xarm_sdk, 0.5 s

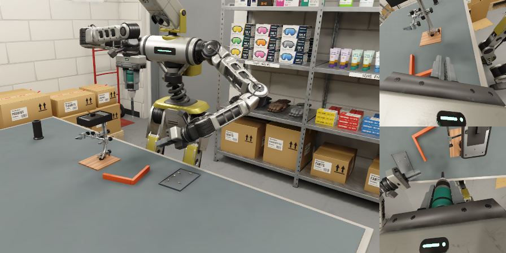R 418 42 321, 1 0 -100, 0 -100 0, 34. L 422 176 107, 6 -88 -47, -87 19 -46, 9. Base. Camera 1419 835 595, -83 -44 -33, -48 88 2
right.set_servo_cartesian([418.1, 42.0, 320.8, 180.0, -0.5, 0.0])
right.set_gripper_position(263)
left.set_servo_cartesian([421.5, 176.2, 106.8, -135.5, -48.8, -138.9])
left.set_gripper_position(68)
base.move(0.0, 0.0, 0.0)

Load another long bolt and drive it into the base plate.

right.set_servo_cartesian([460.6, -33.2, 353.4, 179.8, -0.5, 0.0])
right.set_gripper_position(0)
left.set_servo_cartesian([464.7, 213.6, 83.1, -149.6, -14.3, -154.0])
left.set_gripper_position(73)
